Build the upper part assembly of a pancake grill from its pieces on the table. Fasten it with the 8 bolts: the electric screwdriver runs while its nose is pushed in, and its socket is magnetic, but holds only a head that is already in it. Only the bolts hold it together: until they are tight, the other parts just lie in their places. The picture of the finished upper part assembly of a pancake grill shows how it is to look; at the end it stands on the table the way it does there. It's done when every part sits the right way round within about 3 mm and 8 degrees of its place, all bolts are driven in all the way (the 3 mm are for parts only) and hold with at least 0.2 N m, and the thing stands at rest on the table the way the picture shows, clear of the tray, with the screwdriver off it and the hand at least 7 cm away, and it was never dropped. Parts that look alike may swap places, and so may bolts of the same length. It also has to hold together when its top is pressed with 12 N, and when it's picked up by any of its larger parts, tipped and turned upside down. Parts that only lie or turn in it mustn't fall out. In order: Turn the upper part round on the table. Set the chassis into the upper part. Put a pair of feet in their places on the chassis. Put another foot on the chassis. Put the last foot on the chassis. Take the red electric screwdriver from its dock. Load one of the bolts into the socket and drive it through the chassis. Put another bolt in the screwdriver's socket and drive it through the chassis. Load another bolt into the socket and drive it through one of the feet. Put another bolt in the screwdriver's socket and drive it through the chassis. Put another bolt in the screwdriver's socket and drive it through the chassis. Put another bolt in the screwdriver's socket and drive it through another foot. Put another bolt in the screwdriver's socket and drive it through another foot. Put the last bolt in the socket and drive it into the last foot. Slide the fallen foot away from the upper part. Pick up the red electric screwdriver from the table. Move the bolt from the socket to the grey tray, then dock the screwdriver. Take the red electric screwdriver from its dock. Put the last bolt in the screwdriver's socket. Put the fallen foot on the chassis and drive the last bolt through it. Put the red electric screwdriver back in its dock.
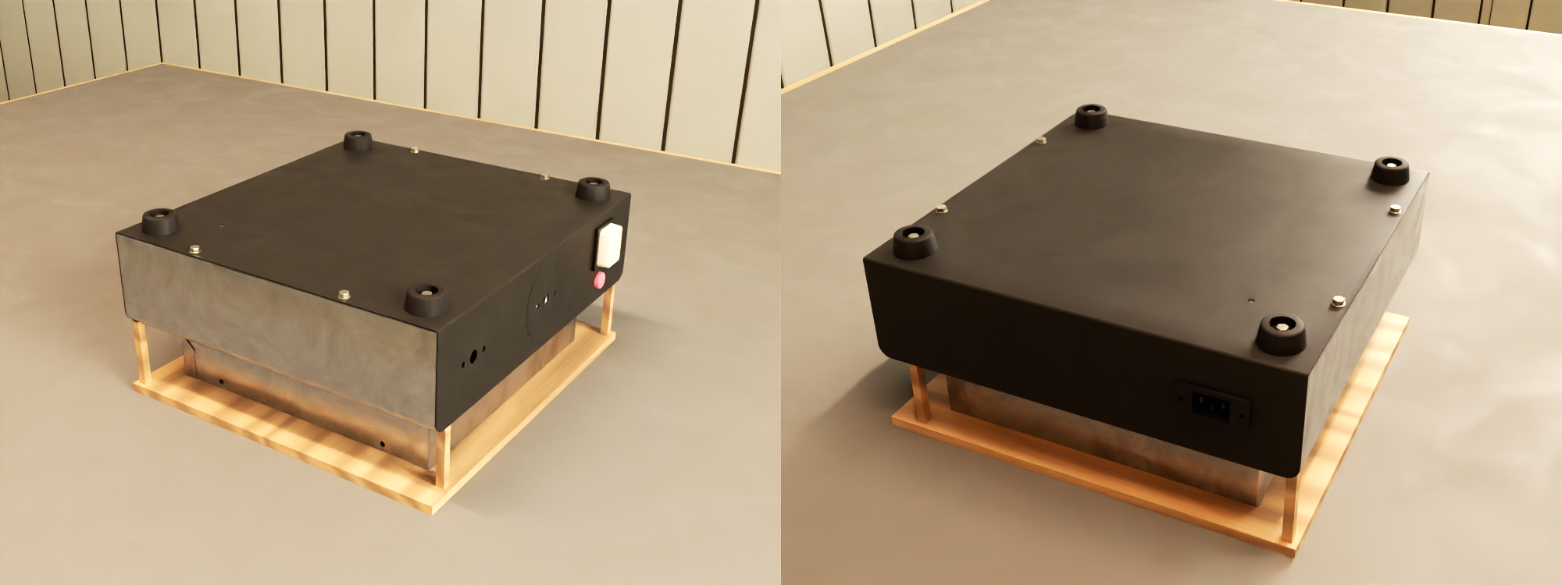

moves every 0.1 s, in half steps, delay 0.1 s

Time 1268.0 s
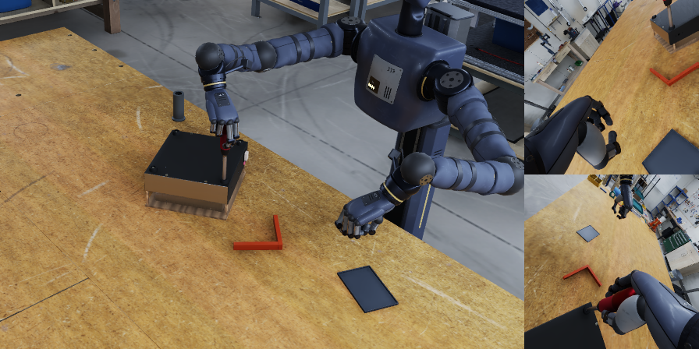C533 R490727631495600507546508412021t515529624i523565625m506566625r490543556l478542551e511702714 L569738549500600500599500512003t518466606i518440608m506457574r490460566l479461560e661713584

Ri498485495
hold
hold
hold
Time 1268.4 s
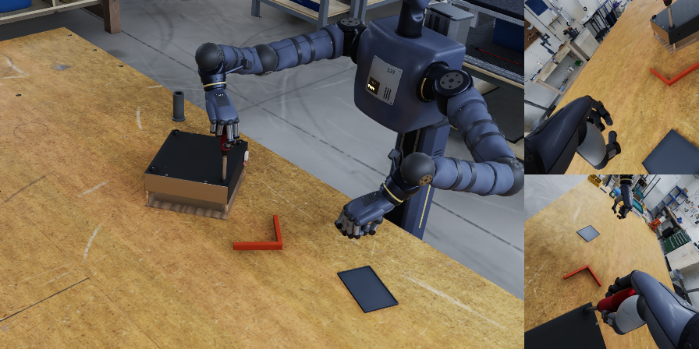C533 R490727631495600507546509412021t515529624i523565625m506566625r490543556l478542551e512704713 L569738549500600500599500512003t518466606i518440608m506457574r490460566l479461560e660713584

hold
hold
hold
hold
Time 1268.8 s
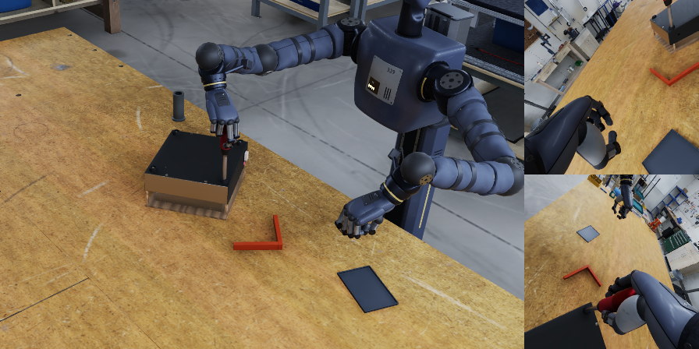C533 R490727631495600507546508412021t515529624i523565625m506566625r490543556l478542551e512704713 L569738549500600500599500512003t518466606i518440608m506457574r490460566l479461560e660713584

hold
hold
hold
hold
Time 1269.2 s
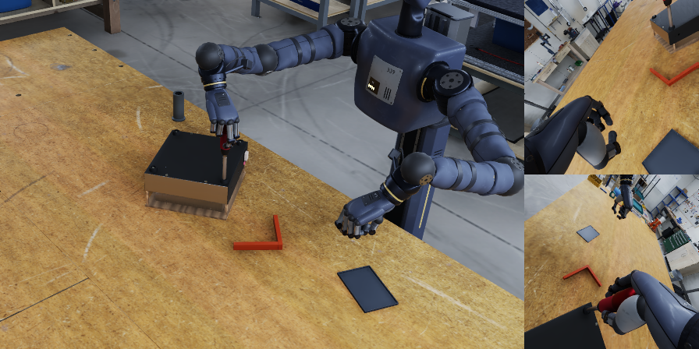C533 R490727631495600507546508412021t515529624i523565625m506566625r490543556l478542551e512704713 L569738549500600500599500512003t518466606i518440608m506457574r490460566l479461560e660713584

hold
R496504501
R498502501
R498502501
